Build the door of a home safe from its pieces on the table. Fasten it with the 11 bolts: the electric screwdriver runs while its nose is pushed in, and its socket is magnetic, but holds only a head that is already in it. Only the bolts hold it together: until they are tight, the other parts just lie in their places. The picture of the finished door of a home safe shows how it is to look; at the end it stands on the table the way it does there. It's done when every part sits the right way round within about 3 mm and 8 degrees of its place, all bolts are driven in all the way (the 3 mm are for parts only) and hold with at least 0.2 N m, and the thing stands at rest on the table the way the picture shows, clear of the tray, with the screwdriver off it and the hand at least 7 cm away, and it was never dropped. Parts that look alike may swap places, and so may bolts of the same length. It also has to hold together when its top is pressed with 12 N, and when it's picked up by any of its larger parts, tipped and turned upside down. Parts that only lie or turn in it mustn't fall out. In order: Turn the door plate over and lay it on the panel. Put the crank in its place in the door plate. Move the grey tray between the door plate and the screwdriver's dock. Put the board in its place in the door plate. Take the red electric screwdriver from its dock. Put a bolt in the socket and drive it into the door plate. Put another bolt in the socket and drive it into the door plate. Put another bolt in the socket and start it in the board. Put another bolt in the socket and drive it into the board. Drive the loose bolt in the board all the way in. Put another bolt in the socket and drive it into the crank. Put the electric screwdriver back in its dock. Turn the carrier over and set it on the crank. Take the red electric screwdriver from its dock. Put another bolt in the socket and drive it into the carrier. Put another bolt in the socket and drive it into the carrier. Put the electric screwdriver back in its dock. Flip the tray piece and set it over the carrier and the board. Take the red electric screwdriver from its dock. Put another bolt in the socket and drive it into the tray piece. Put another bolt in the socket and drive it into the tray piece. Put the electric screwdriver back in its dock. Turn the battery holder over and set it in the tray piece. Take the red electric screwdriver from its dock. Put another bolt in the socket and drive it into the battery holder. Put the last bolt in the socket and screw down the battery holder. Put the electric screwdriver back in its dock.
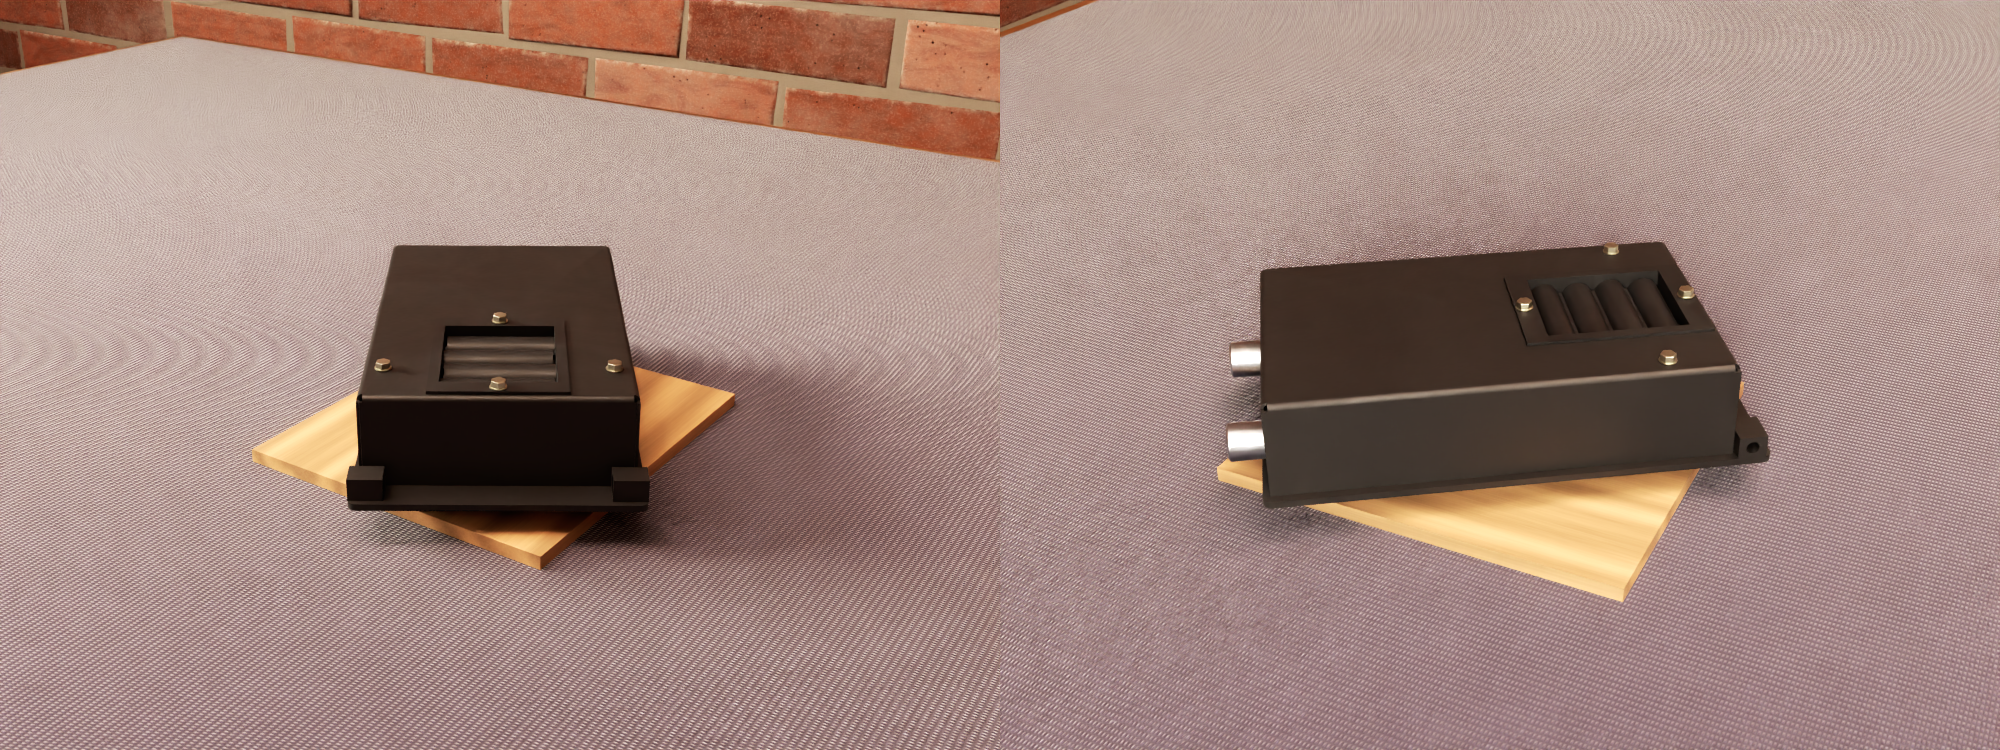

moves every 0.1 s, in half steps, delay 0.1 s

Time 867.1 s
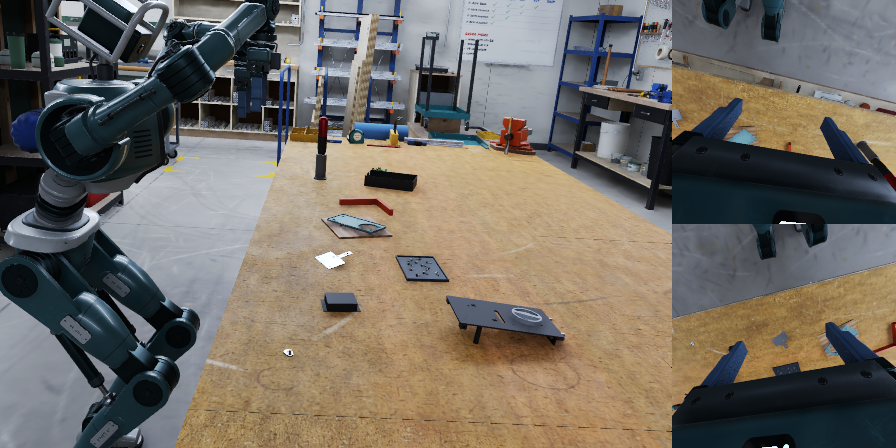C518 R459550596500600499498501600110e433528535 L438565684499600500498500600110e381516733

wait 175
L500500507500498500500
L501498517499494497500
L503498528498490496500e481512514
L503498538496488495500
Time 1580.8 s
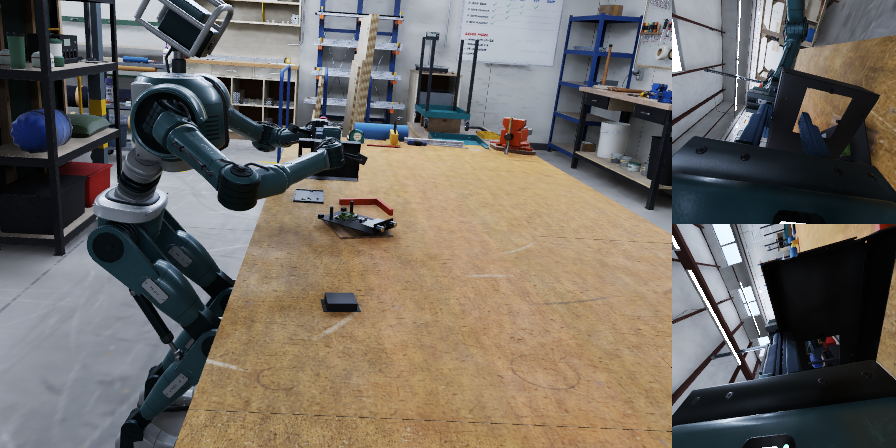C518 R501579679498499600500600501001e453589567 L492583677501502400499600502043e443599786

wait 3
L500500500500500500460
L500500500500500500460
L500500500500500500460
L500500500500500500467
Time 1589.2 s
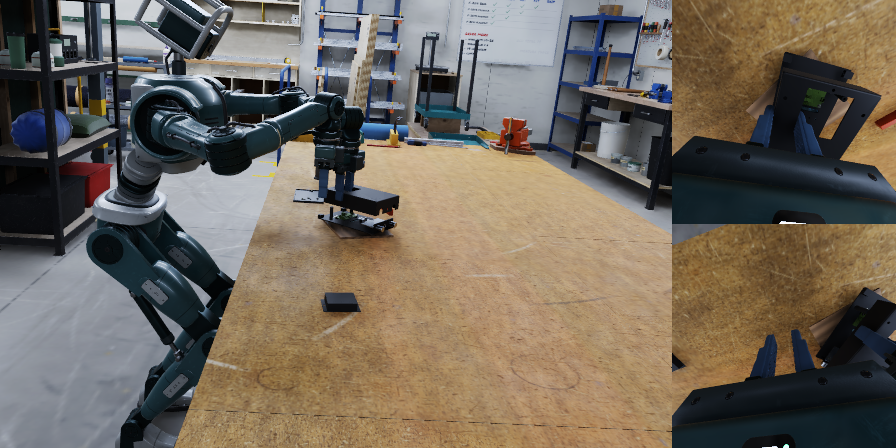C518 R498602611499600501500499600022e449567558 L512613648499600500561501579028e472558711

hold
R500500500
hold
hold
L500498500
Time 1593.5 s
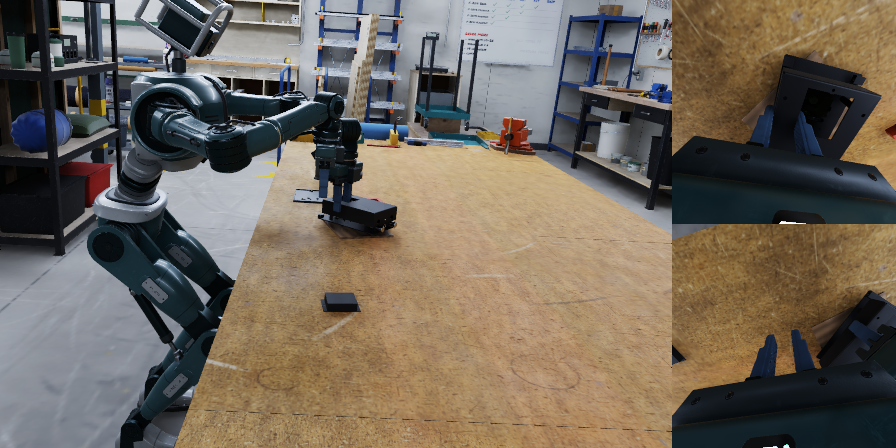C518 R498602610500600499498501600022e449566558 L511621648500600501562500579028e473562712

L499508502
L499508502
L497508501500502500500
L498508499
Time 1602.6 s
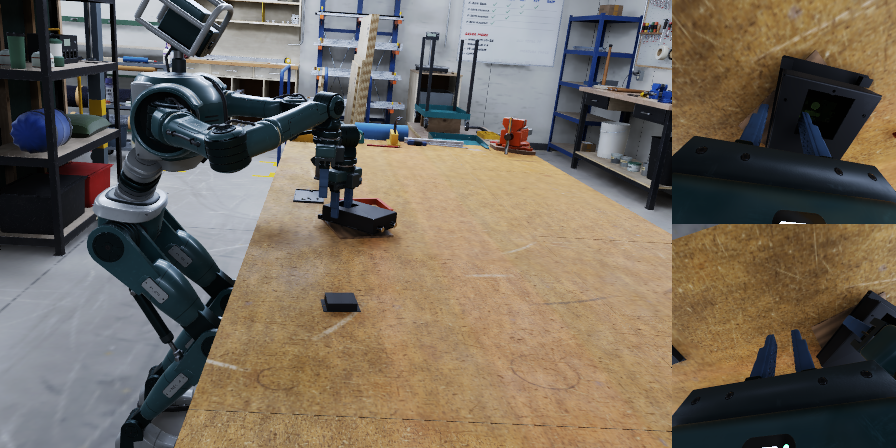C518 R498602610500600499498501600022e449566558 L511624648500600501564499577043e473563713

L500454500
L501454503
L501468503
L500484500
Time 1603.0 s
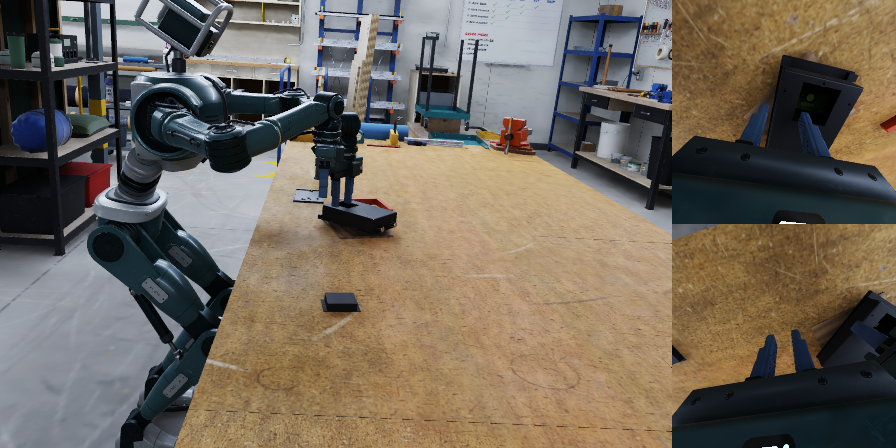C518 R498602610500600499498501600022e449566558 L511616648500600501564499577043e473559713

L500494500
hold
hold
hold
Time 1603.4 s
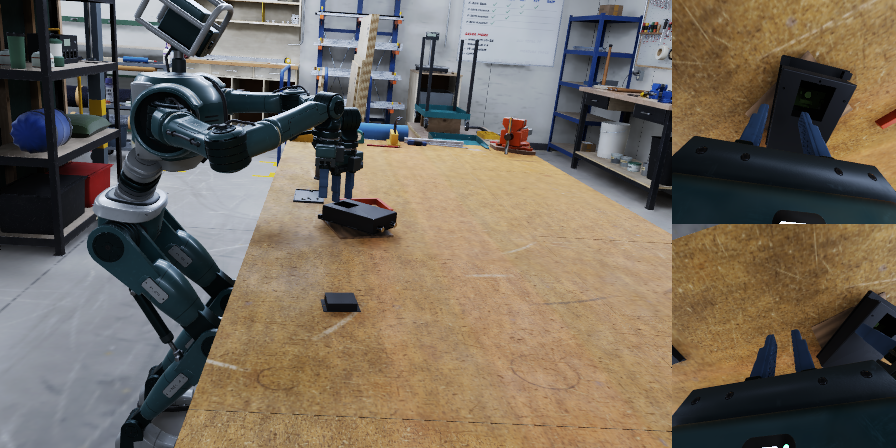C518 R498602610500600499498501600022e449566558 L511614648500600501564499577043e473558713

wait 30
R502498504 L501500503
R505496511501500496500 L497500512500496500500
R512490525501498491540 L494496530500492500500
R524484543503496485540 L492490555500488500500
R536478562504496479540 L490488577499486502500
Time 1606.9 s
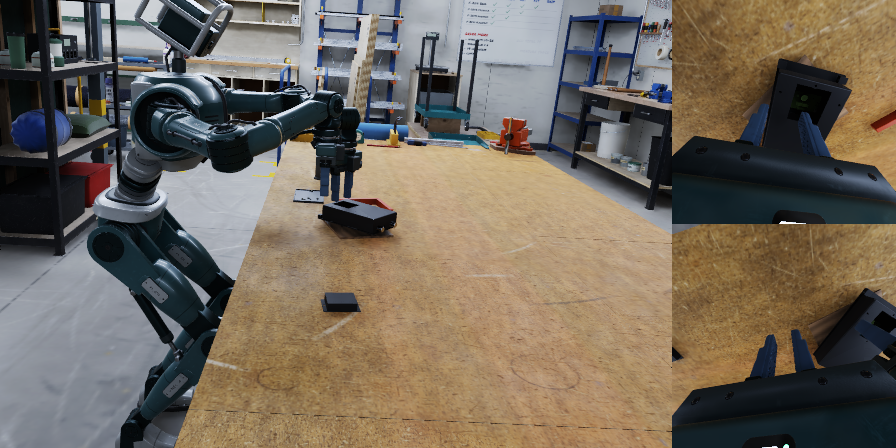C518 R499601613503600499497501600025e450566559 L510614652500600501561499579043e474558717

R543470579505496474537 L486490589499482502500
R548466590506494470500 L485490595502480501500
R551466589504494469500 L485488595502480501500
R552466585504494469500 L484486597502480501500
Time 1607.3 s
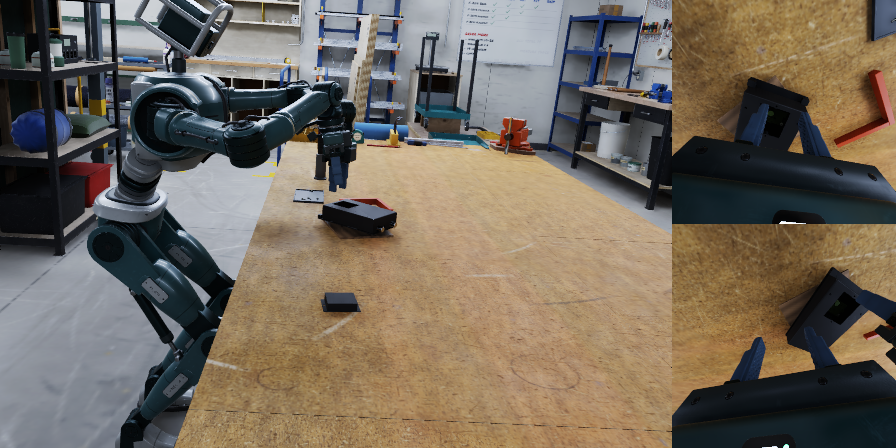C518 R508595629521598503494498600061e458565567 L508611670500600500551500586043e475555738

R551468582506494470500 L482486599499478502500
R548468583506494470500 L484488600499478502500
R547466584503496471500 L485488598502480501500
R547466584503496471500 L485488598502480501500
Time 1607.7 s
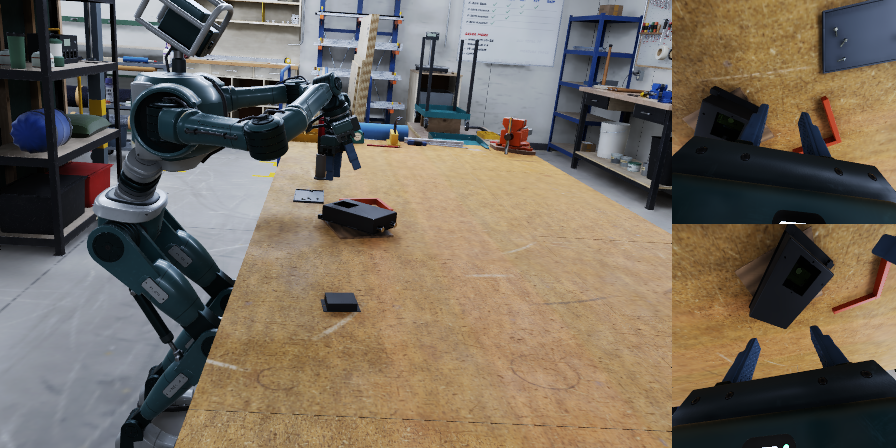C518 R520588648542590508489497599071e467562578 L504608692500600500536500593043e470554759

R546464583504494469500 L487488602502478501500e455492583
R546464583504494469500 L488488605500478500500
R548462587502496468500 L486488601499480502500
R551462586502496468500 L485488598501480503500
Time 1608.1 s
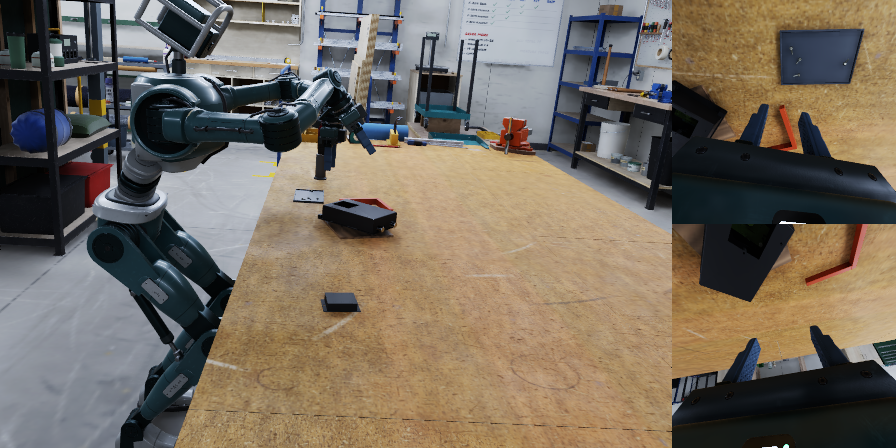C518 R530581666561579511484498599071e473560592 L501606714500600500521500598043e461553777

R542468574502496472500 L485488595502480501500
R531476554502496479500 L482488592502480501500e442498558
R519484537502498487500 L483490583500482500500
R512492522501500491500 L487492570500486500500
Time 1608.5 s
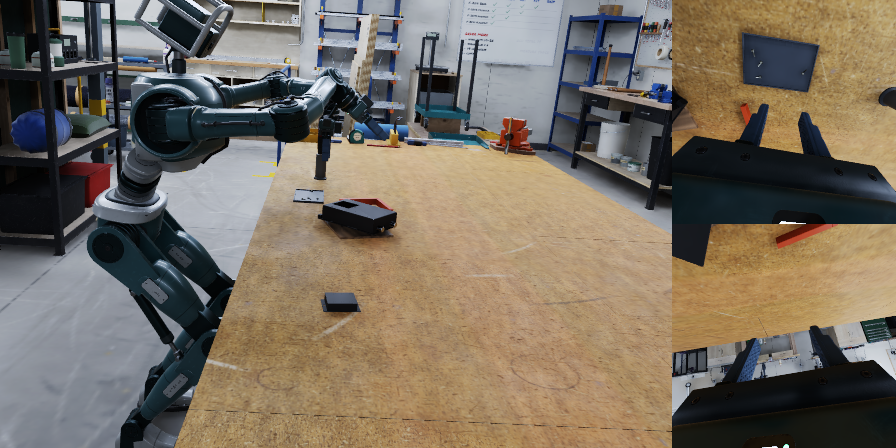C518 R539573683575564514481500598071e477556606 L497602737500600500504500600043e445553794

R507500512 L491496549502490501500
L495496526502494501500
hold
hold
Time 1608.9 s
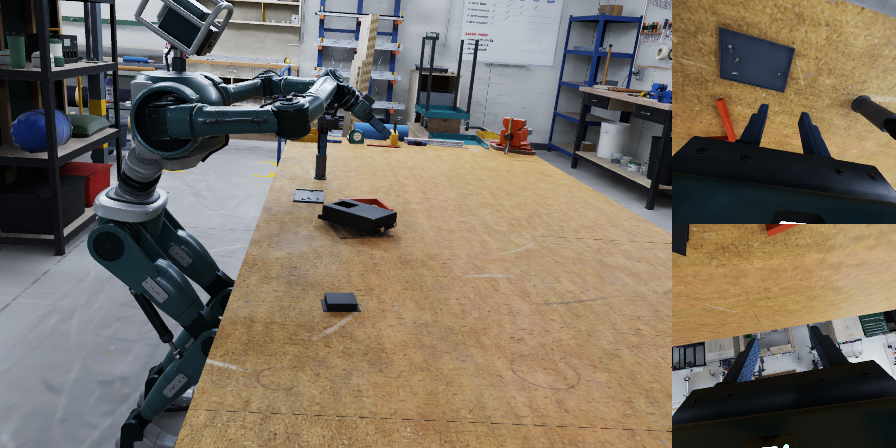C518 R540572686577562514482501598071e477556607 L495602746499600500497500600043e441554797

hold
hold
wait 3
B500500509
B500500525
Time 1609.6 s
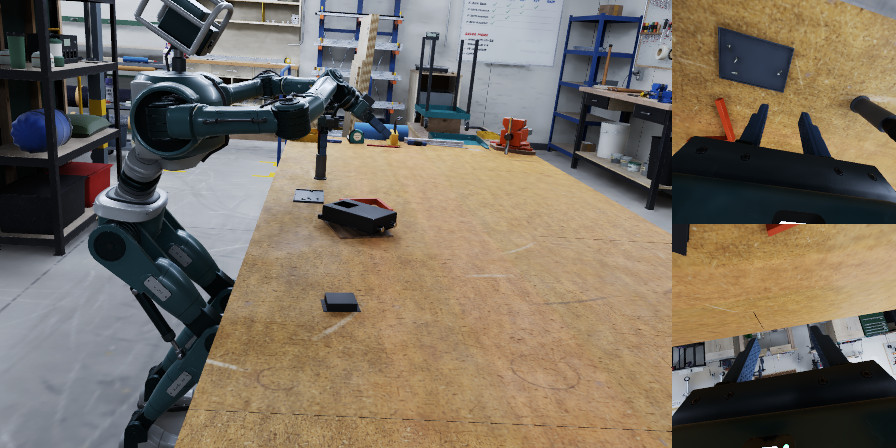C518 R540572686577562514482501598071e477556607 L495602746499600500497500600043e441554797

B500499541
B500499547
B500499542
L500500500 B500500526
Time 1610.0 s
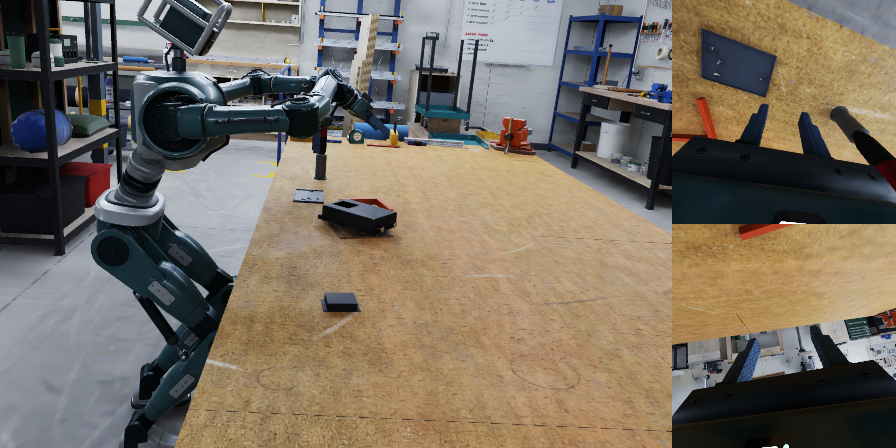C518 R538572704575562523470501595071e486556620 L486602758499600500485500599043e424554803

B500500513
B500500517
B500499533
B500499546
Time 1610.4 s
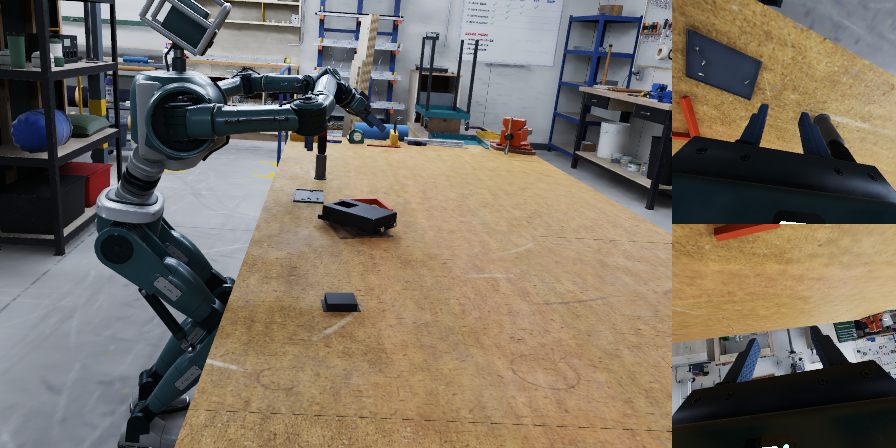C518 R537572711574562527465500594071e488556623 L481602763499600500480500598043e419554804

B500499548
B499499538
R501500498 B499500519
B500500512
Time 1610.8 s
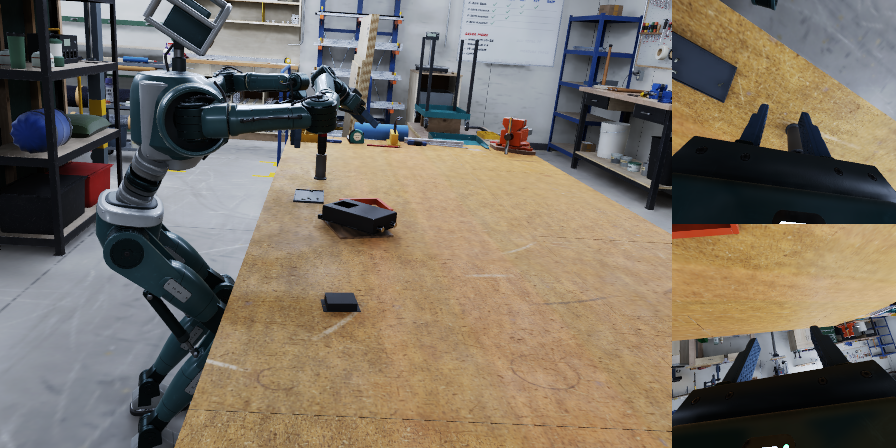C518 R530572732569562537452501588071e494556638 L468602775499600500467500594043e400554807

B500500523
B500499540
B500499547
B500499543
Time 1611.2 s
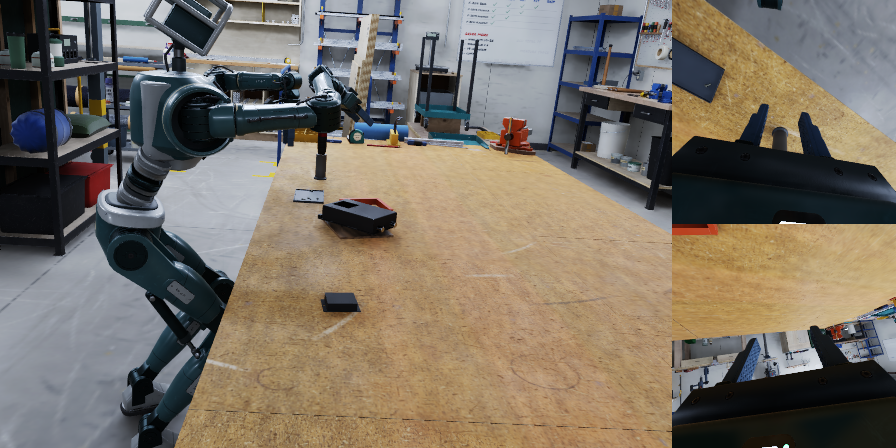C518 R525572743566562543445501583071e497556648 L459602781499600500459500591043e387554808

B500500528
B500500514
B500500516
B499499532
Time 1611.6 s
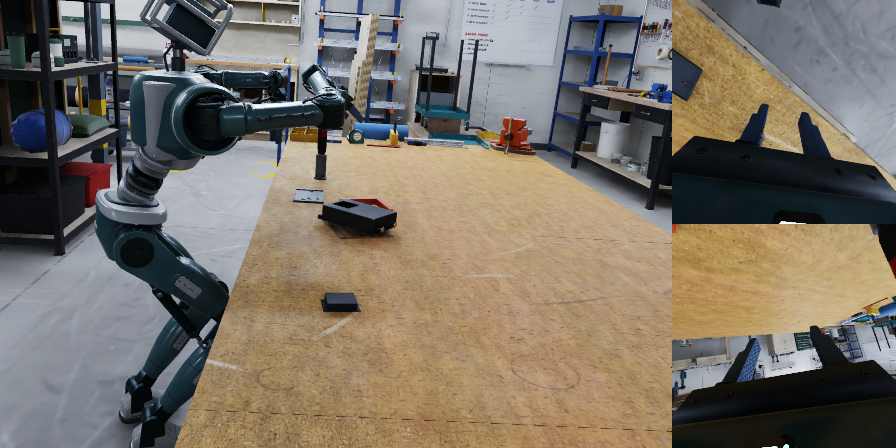C518 R519572753562562548439501579071e498556655 L451602786499600500452500588043e380554807

B499499546
B500499548
B500500538
B500500520
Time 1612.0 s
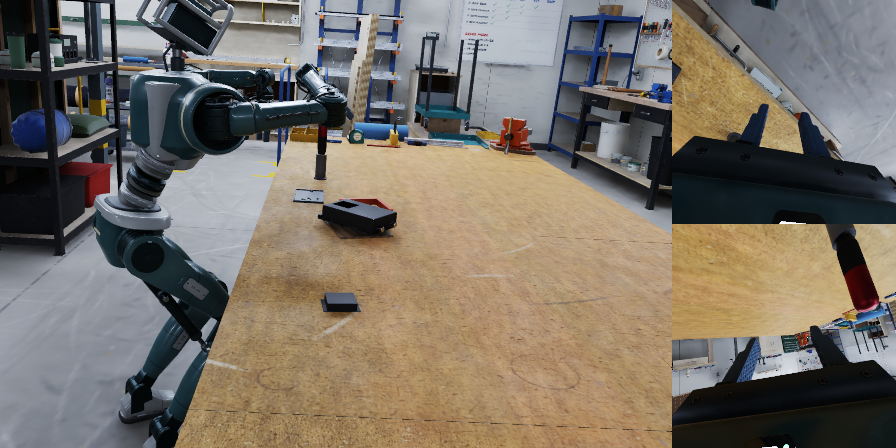C518 R509572768556562555430501571071e500556667 L437602793499600500442500582043e364554805

B500500512
B500500523
B499499540
B499499548
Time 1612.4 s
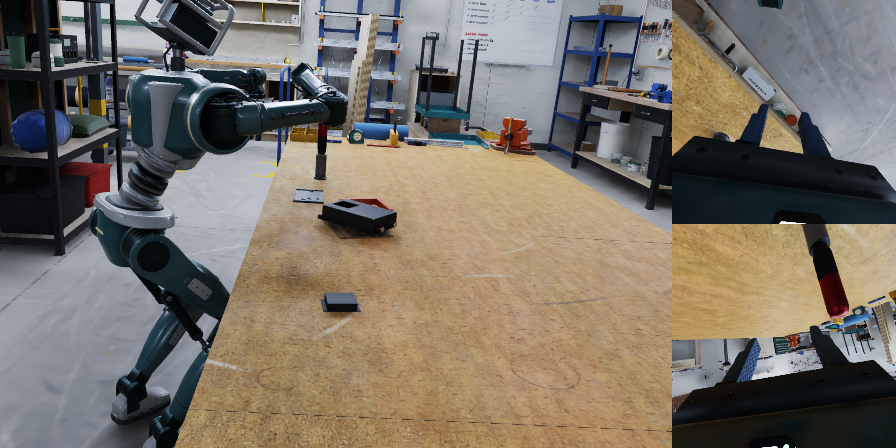C518 R503572775553562558426500567071e500556675 L430601795499600500437500578043e356554803

B499499544
B500500531
hold
hold
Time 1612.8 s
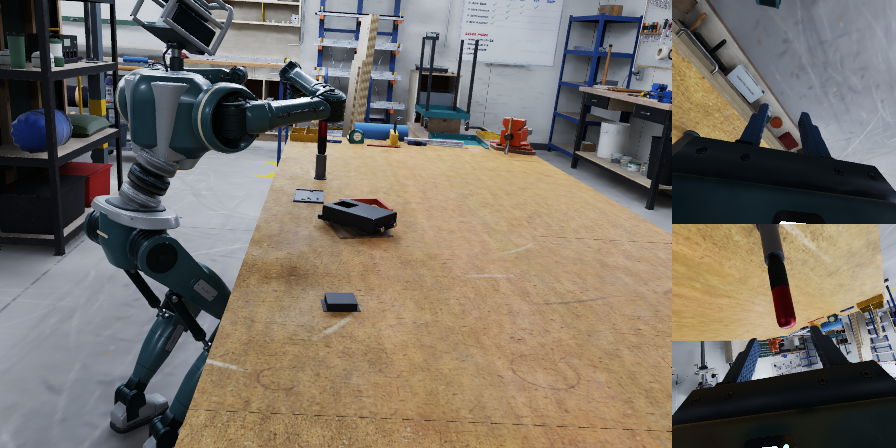C518 R489572789545562564418501557071e499556689 L414602800499600500428500569043e339554798

hold
hold
hold
hold
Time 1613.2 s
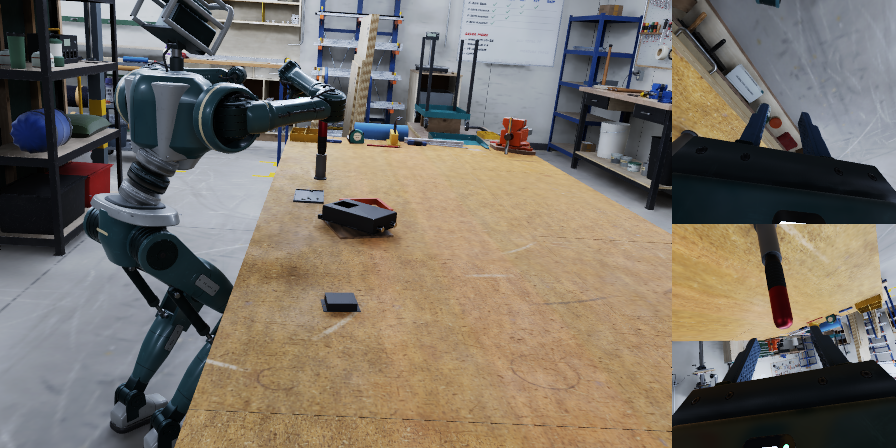C518 R489572789545562564418501557071e499556689 L414602800499600500428500569043e339554798

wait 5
R500502500
R500508500
R500520500
R500534500
R500546500
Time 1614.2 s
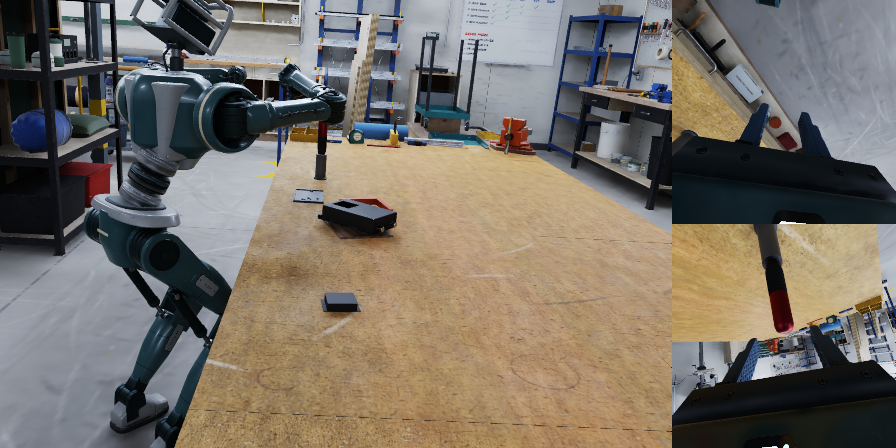C518 R489577789545562564418501557071e499558689 L414602800499600500428500569043e339554798

R501550498
R499548497
R498536499
R498522499
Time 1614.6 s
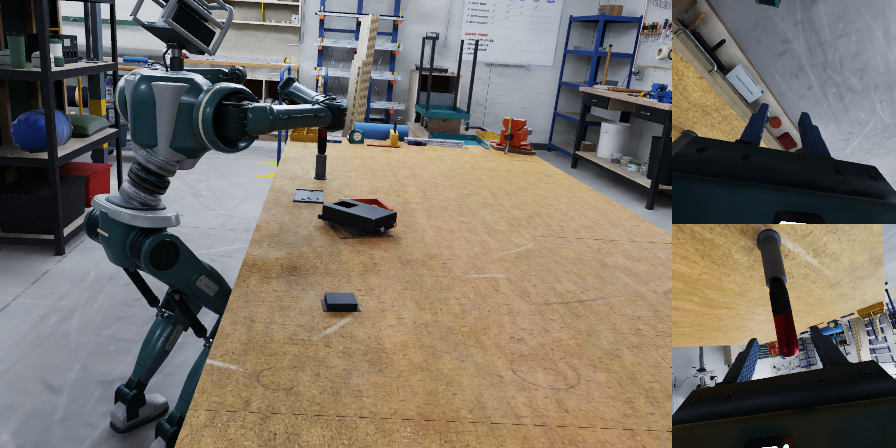C518 R489586789545562564418501557071e500562688 L414602800499600500428500569043e339554798

R501510498
R501504498
hold
hold
hold
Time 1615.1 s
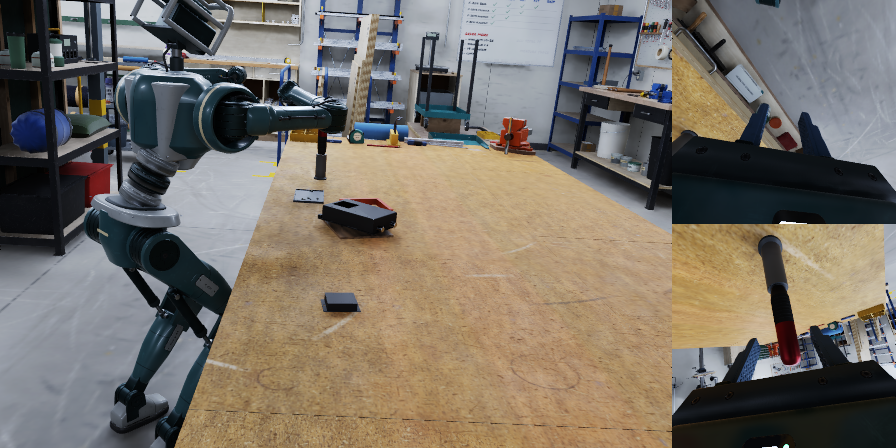C518 R489588789545562564418501557071e501563687 L414602800499600500428500569043e339554798

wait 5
R501502503
R502506504
R504512508
R507518512
R509526518500498500482
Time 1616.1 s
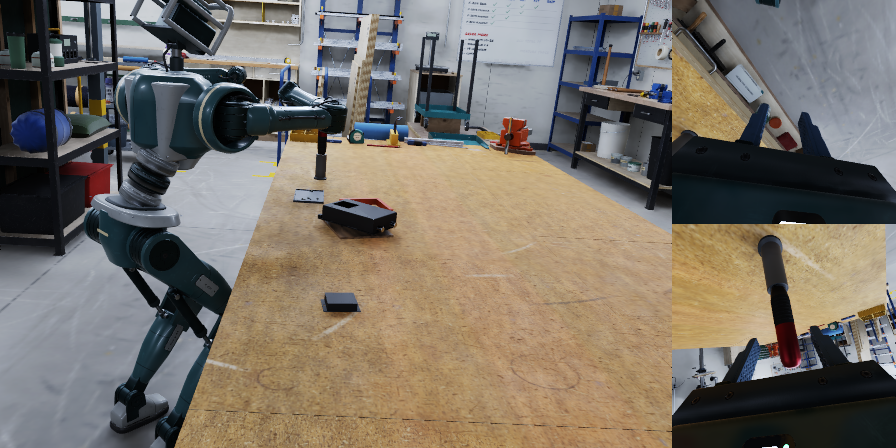C518 R489589789545562564418501557071e500564688 L414602800499600500428500569043e339554798

R513532523
R516534527
R517532525
R516526523
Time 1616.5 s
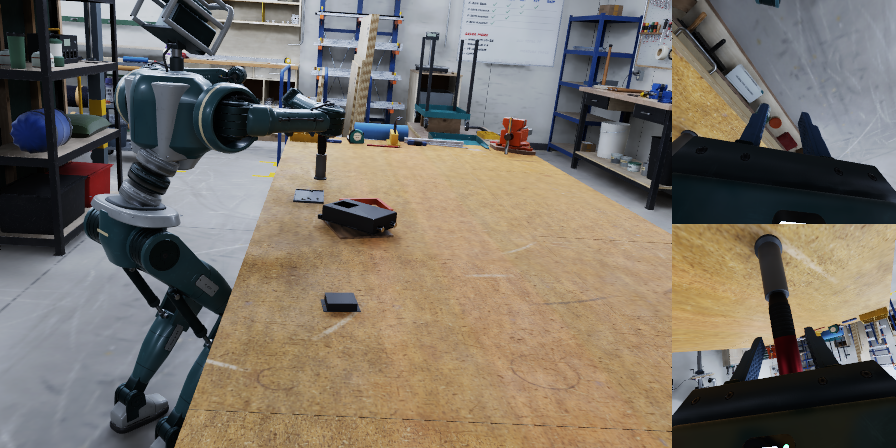C518 R493596795544562565417501556053e498568691 L414602800499600500428500569043e339554798

R514520519
R512514515
R508510510
R503504507
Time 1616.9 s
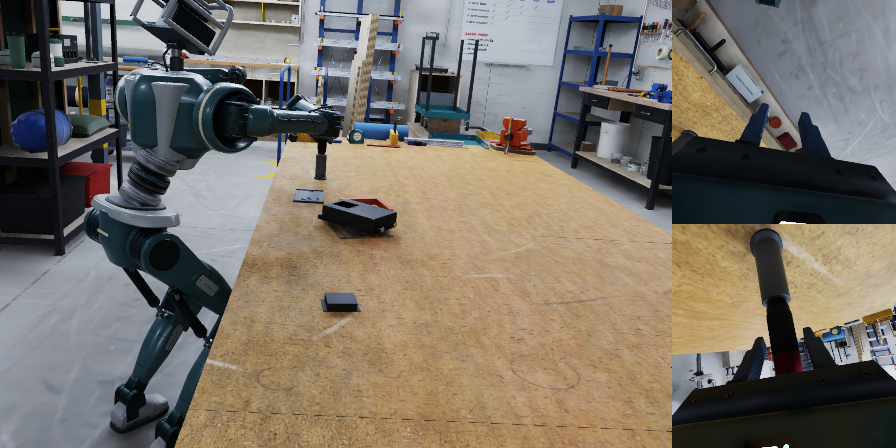C518 R495600799544562565417501556053e497569692 L414602800499600500428500569043e339554798

hold
hold
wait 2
R500500500500500500460
R500500500500500500460
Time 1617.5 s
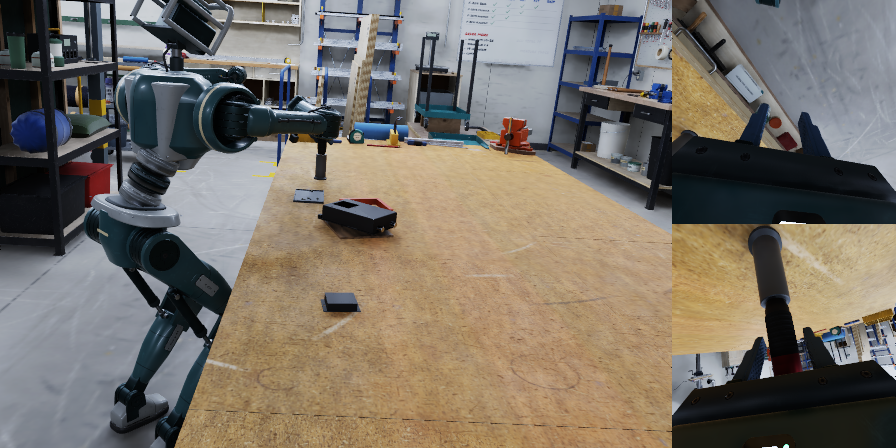C518 R496601799544562565417501556053e496569693 L414602800499600500428500569043e339554798

R500500500500500500460
R500500500500500500460
hold
hold
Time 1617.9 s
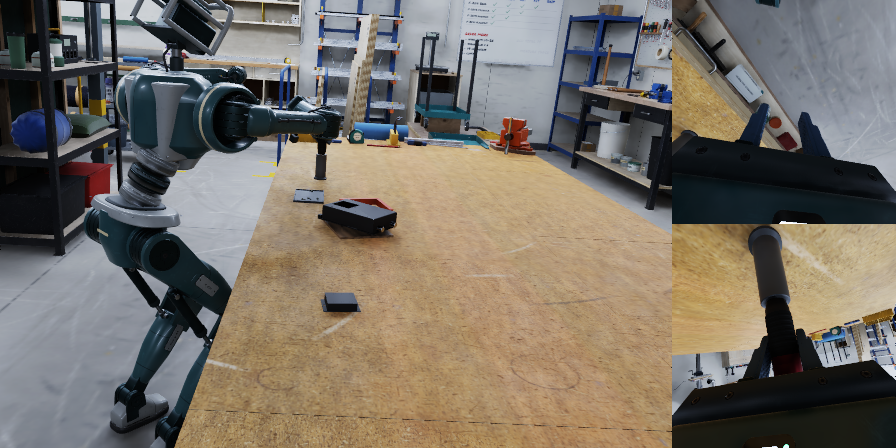C518 R496601799544562565417501556034e496569693 L414602800499600500428500569043e339554798

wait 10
R500498500 L502502497
R500490500 L507510490
R500478500 L514522478
R500458500 L524534463
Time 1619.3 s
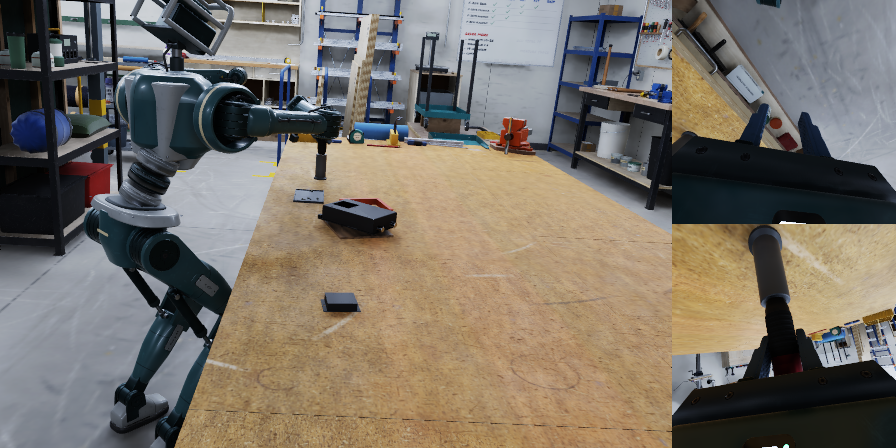C518 R496600799544562565417501556034e496569693 L415603798499600500428500569043e340554798

R499442497 L530542455
R501432498 L532544452
R501426498e497470505 L529540457
R497424501 L524530468
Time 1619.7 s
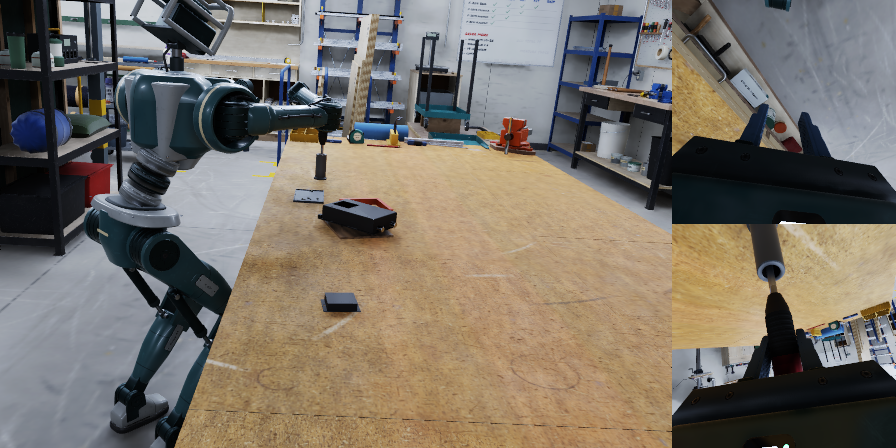C518 R496587799544562565417501556034e497563693 L422612789499600500428500569043e347557799

R494426494 L515518481
R491432484 L507506490
R483444467
R475460447
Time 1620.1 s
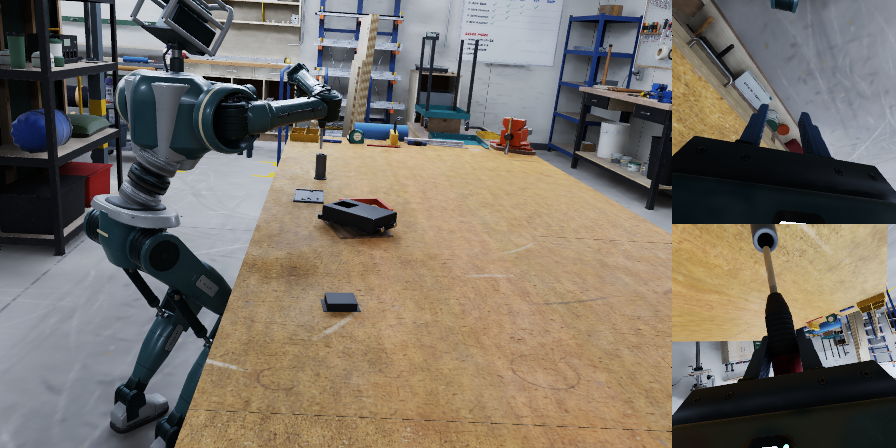C518 R494571796544562565417501556034e497555692 L424615785499600500428500569043e351558800

R466474429
R460484416
R456488411500502500500
R458492412e522498464
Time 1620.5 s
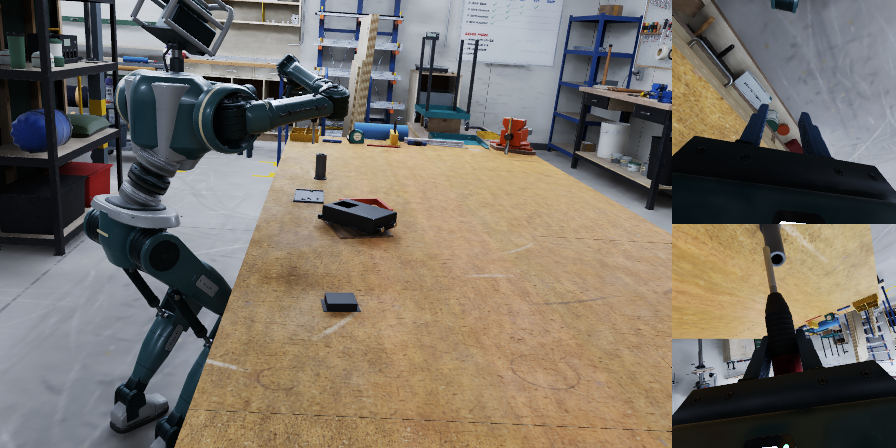C518 R486567781544562565417501556034e501552685 L424615785499600500428500569043e351558800

R460492419
R465496426
R472498441
R482496459
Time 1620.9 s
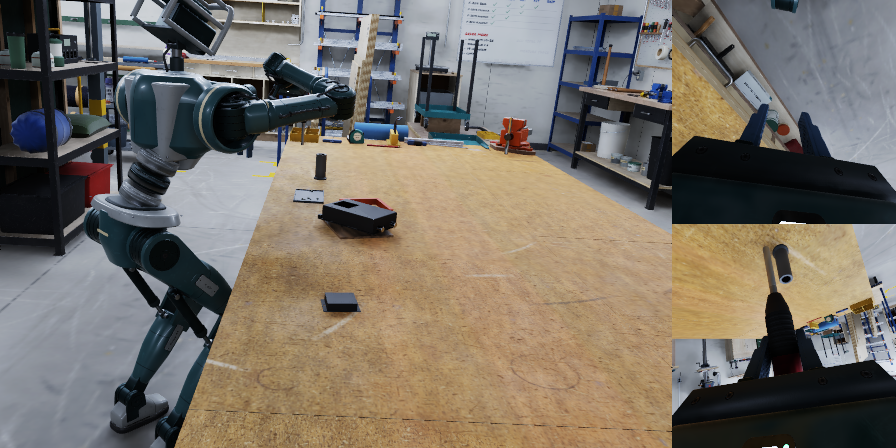C518 R478566764545562565417501556034e505552678 L424615785499600500428500569043e351558800

R489496476
R495498489
hold
hold
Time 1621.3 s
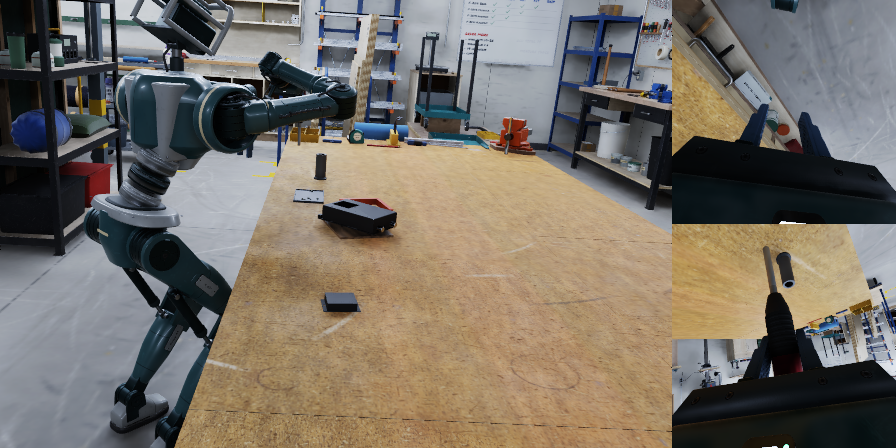C518 R476566760545562564418501557034e506551675 L424615785499600500428500569043e351558800

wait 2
B500500498
B500500487
B500500470
B500501455
B501501452
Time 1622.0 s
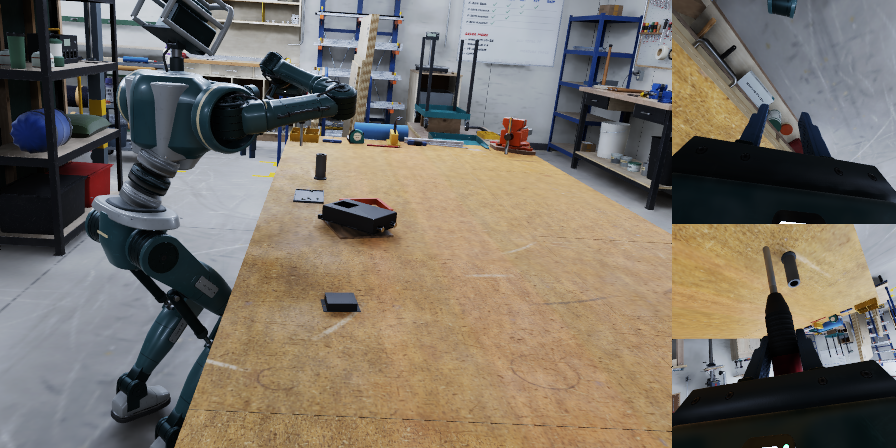C518 R481566754549562562421501562034e506551666 L431615783499600500432500573043e361558802

B501500460
B500500477
B500500487
B500500480
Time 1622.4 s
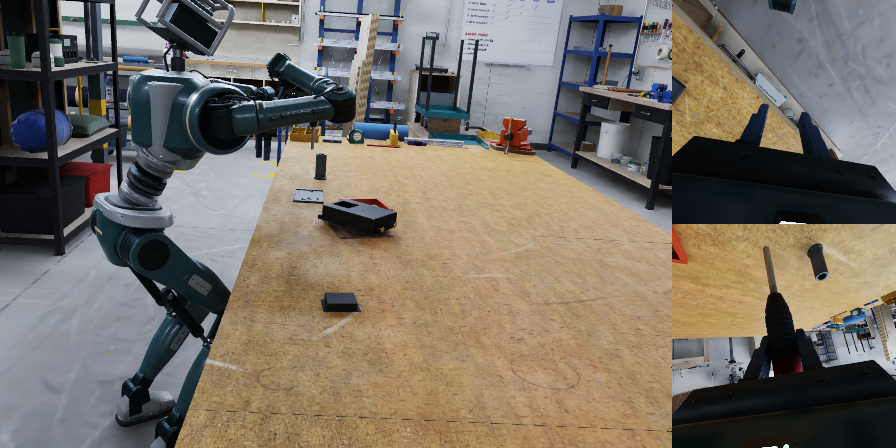C518 R489566744554562557428500569034e505551657 L442615778499600500440500580043e372558804

B500501464
B500501453
B501500454
B501500466
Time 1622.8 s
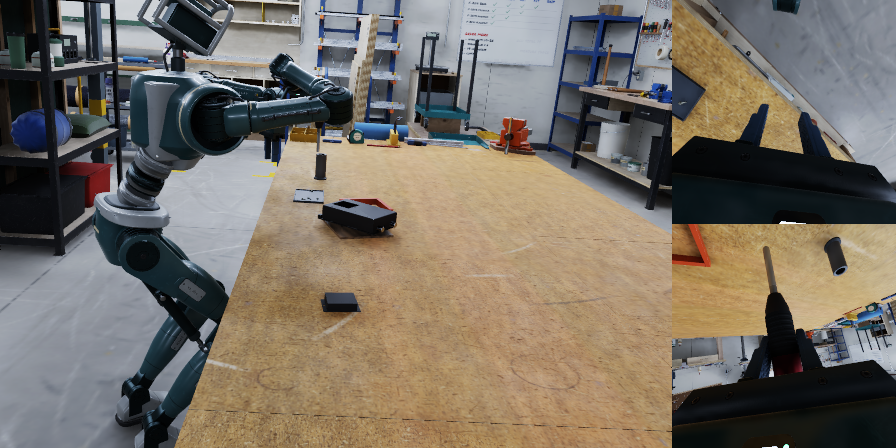C518 R495566735560562551435501576034e503551646 L451615772499600500448500585043e384558805

B500500483
L499500502 B500500486
B500501473
B500501457
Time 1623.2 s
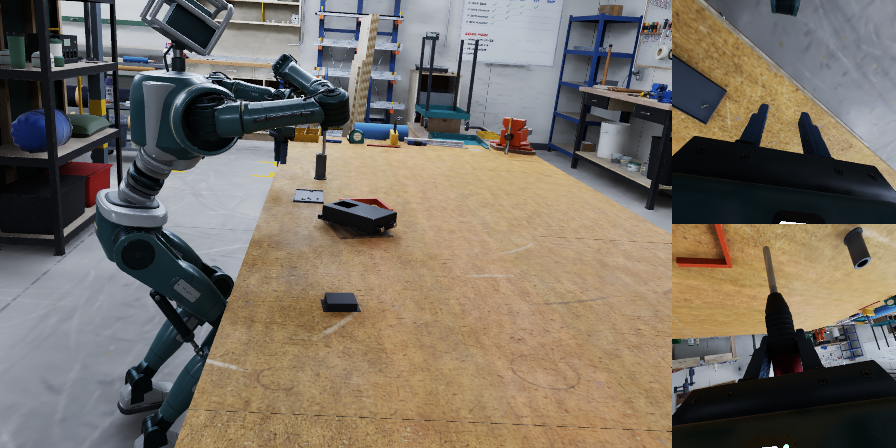C518 R500565725564562546441501581034e499551634 L459615767499600500455500589043e397558805

B500501451
B500500458
B500500475
B500500487
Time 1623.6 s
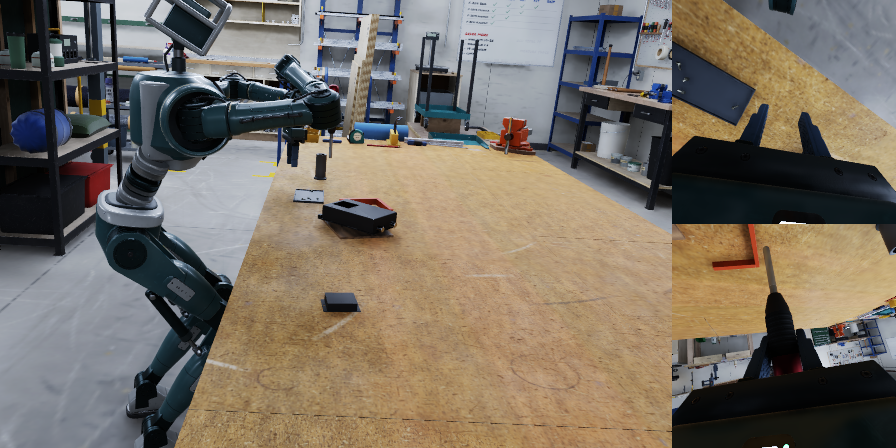C518 R505566711569562538451501587034e494551623 L470615757499600500466500594043e411558803

B500501481
B500501465
B500500453
B500500453
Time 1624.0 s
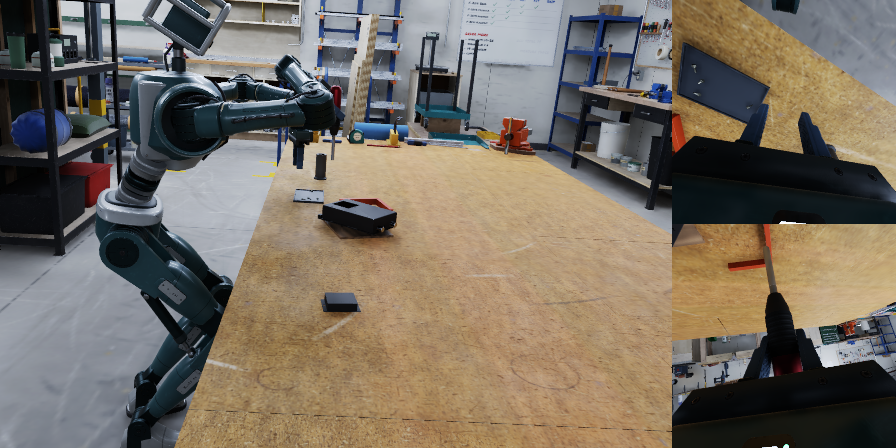C518 R507566704571562533458501591034e490551616 L475615752499600500473500596043e420558802

B500501465
B500501483
B500500486
B500500474
